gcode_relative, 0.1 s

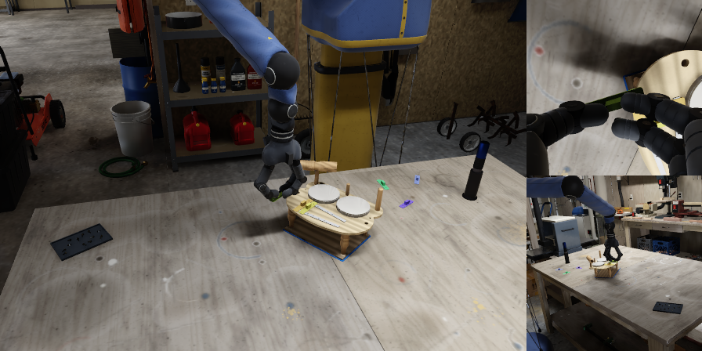R 694 -561 138, 0 0 -100, -25 97 -1, 7, tips 0 -18 159, 15 16 160, -15 8 159. Base. Camera 1686 -843 793, -84 20 -50, 23 97 0

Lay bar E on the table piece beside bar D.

G91 G1 X7.2 Y19.2 Z1.1 A0.0 B0.0 C0.0 S0.0
